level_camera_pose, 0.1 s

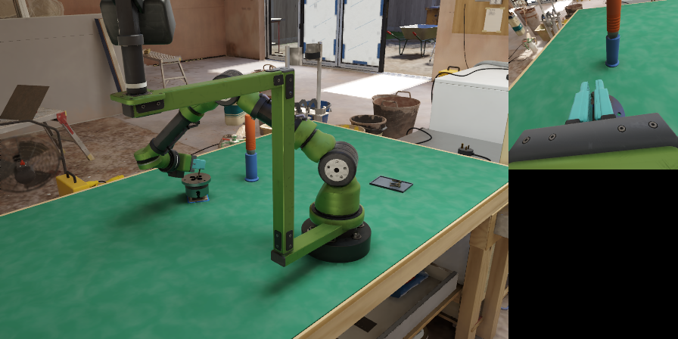R -183 490 1305, 51 39 77, 84 -4 -54, 11. Camera 596, -1 37 93, 100 3 0
R454622576551539577584496446011

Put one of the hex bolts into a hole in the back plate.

R454624576552539576584496446000
